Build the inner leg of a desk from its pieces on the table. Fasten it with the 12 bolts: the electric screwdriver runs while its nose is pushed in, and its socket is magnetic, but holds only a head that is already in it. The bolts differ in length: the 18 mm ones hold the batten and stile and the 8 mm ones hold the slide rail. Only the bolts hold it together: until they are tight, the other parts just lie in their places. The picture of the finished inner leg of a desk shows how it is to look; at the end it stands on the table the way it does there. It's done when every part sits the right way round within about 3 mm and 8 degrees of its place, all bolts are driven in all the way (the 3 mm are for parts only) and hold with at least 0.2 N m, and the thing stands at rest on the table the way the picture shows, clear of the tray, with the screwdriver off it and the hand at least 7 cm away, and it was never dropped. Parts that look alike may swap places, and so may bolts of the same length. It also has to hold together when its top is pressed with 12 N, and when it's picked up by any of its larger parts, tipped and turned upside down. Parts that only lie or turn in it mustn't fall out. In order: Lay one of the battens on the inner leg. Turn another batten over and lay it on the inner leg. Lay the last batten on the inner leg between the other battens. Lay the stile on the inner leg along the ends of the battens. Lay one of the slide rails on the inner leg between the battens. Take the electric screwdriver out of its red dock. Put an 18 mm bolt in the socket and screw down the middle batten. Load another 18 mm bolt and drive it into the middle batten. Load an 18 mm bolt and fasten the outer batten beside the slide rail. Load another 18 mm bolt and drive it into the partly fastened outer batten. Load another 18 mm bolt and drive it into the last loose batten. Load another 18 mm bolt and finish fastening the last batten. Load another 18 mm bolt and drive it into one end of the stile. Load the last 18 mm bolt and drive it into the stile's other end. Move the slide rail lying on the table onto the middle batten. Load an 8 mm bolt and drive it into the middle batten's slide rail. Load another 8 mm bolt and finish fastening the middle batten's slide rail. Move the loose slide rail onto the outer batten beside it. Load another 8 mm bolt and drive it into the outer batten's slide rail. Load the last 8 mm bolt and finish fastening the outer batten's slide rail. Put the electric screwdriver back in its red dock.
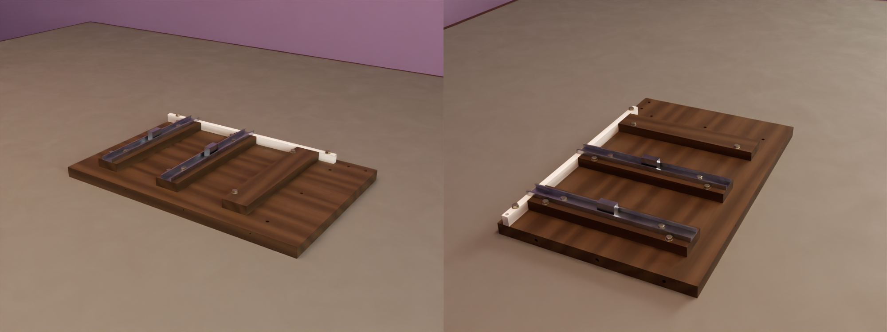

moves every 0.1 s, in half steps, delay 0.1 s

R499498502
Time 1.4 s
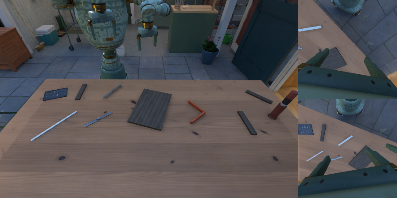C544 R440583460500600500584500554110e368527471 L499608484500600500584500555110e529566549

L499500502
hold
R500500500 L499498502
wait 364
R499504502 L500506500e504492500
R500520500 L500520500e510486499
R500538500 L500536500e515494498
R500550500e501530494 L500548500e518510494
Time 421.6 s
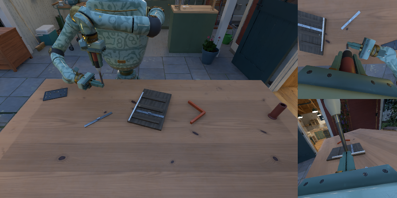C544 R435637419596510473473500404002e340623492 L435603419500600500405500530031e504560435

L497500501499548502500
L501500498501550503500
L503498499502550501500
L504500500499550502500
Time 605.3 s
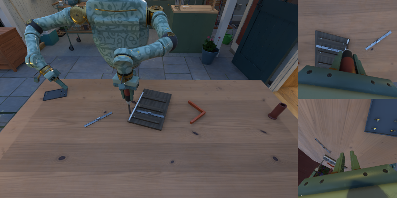C544 R368654432556581484467540586020e315582505 L475631385500600500404500527031e527579437

R444512510538556514500
R443514512537558513500
R442514511534558514500
R442512511532560517500
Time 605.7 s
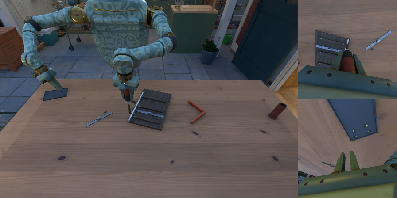C544 R356657434541590488505511599015e314579505 L475631385500600500404500527031e527579437

R444510510529562518503
R445510509526562518500
R445510509525562517494
R445510509520564517500
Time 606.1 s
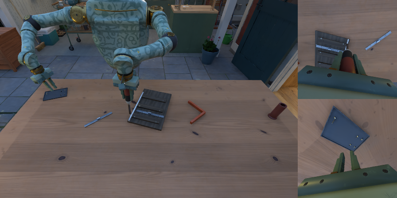C544 R343660436525597493549494587018e314578505 L475631385500600500404500527031e527579437

R444510510516564519495
R443510512515562521500
R444510510513562520500
R455508508508552517500
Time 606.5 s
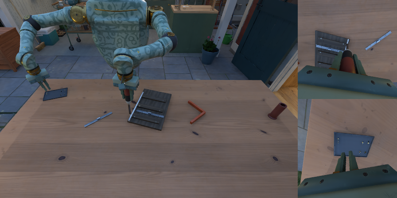C544 R331662438508600497584494554011e314579505 L475631385500600500404500527031e527579437

R470504507504536512500
R482502506503520507500
hold
hold
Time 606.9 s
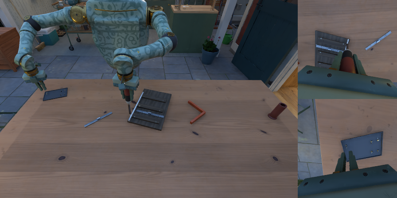C544 R325663439501600500595499532011e314579505 L475631385500600500404500527031e527579437

hold
hold
hold
hold
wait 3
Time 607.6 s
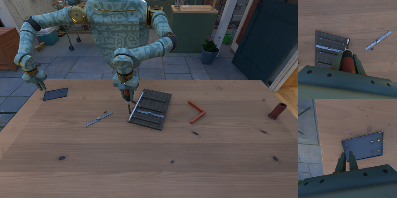C544 R325663439501600500595499532011e314579505 L475631385500600500404500527031e527579437

hold
hold
hold
hold
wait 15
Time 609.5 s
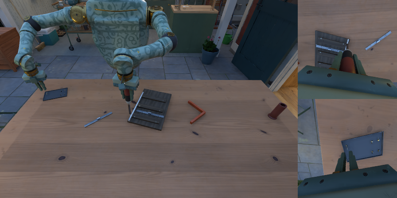C544 R325663439501600500595499532011e314579505 L475631385500600500404500527031e527579437

hold
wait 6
L500500500
L498504499
L498510496
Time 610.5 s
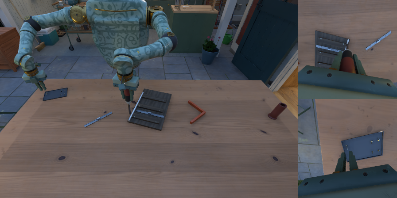C544 R325663439501600500595499532011e314579505 L475631385500600500404500527031e526579437

L498512496
L499510497
L500506500
L499502502
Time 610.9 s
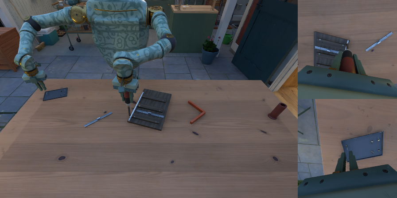C544 R325663439501600500595499532011e314579505 L475634384500600500404500527031e525581437

L499502502
hold
L500502500
L500504500
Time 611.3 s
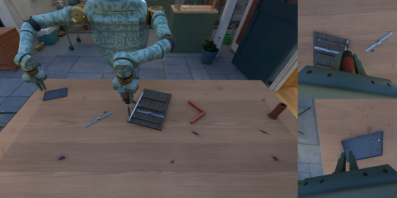C544 R325663439501600500595499532011e314579505 L475635384500600500404500527031e525581437

L502506501
L502506501
hold
hold
hold
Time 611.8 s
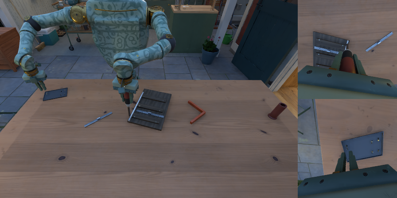C544 R325663439501600500595499532011e314579505 L475635384500600500404500527031e525581437

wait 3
L500506500
L501508498
hold
hold
L502496501
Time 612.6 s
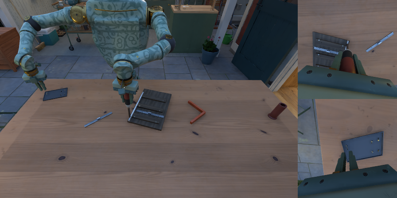C544 R325663439501600500595499532011e314579505 L475636384500600500404500527031e524582437

hold
hold
L499496502
hold
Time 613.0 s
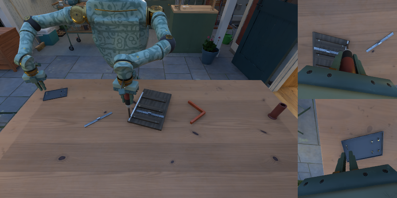C544 R325663439501600500595499532011e314579505 L475636384500600500404499527031e525582437

L497496501
L500498500
hold
hold
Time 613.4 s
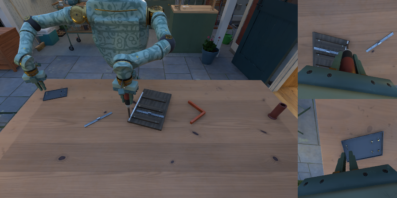C544 R325663439501600500595499532011e314579505 L475636384500600500404500527031e524582437

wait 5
L502500501
L501504503
L501506503
L501506503
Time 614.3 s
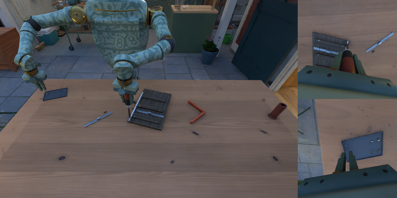C544 R325663439501600500595499532011e314579505 L475637384500600500404500527031e525582437

L501504503
L502506501
hold
L500504500500500500500
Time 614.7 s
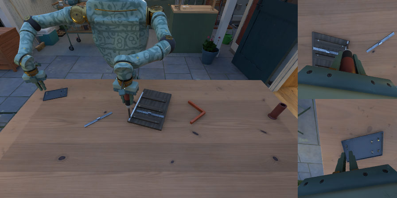C544 R325663439501600500595499532011e314579505 L475638384499600500404499527031e525583437

hold
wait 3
L502508501
hold
L500508500
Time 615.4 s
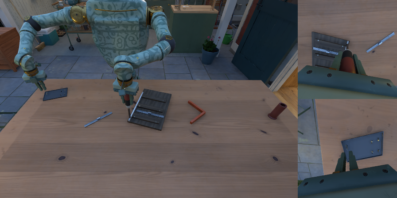C544 R325663439501600500595499532011e314579505 L475638384499600500404499527031e525583437

L500508500
hold
hold
hold
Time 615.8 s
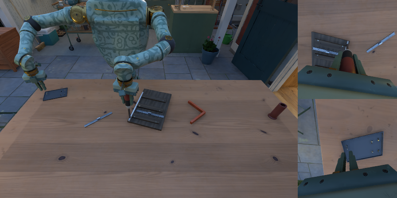C544 R325663439501600500595499532011e314579505 L475638384500600500404500527031e524583437

hold
Le501514503
L500508500
L500510500
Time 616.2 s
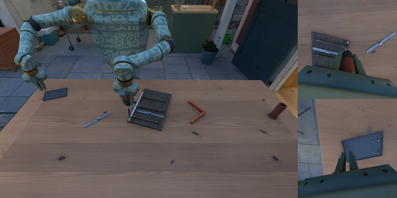C544 R325663439501600500595499532011e314579505 L475638384500600500404500527031e524584437

hold
hold
L502510501
hold
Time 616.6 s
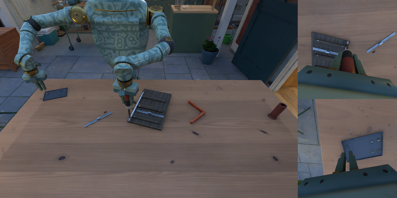C544 R325663439501600500595499532011e314579505 L475639384500600500404500527031e524585437

hold
hold
L500510500
hold
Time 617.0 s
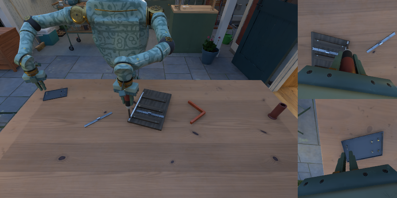C544 R325663439501600500595499532011e314579505 L475639384500600500404500527031e524585437

hold
L502510501
hold
hold
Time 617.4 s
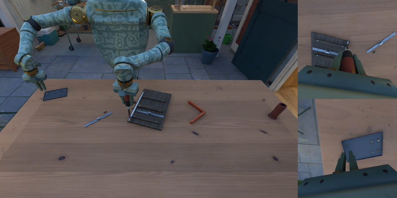C544 R325663439501600500595499532011e314579505 L475639384500600500404500527031e524585437

L500510500
L500512500
hold
hold
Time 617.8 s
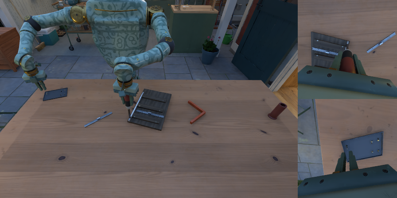C544 R325663439501600500595499532011e314579505 L475639384500600500404500527031e524585437

R501500498500500500503
R501510498
R503524499501502503495
R504536500
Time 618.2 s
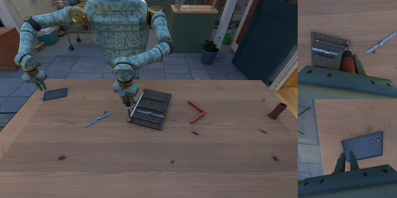C544 R325665439500600500595500532014e315581505 L475639384500600500404500527031e524585437

R504544500500502500500
R502536501
R502522501
R499512502
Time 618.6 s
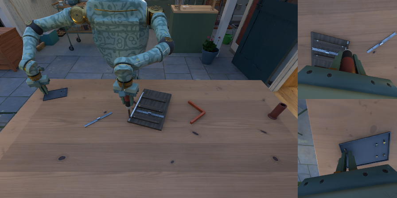C544 R325673439500600500595500531007e316586504 L475639384500600500404500527031e524585437

R499506502
L502510501
R500500500
L502510501
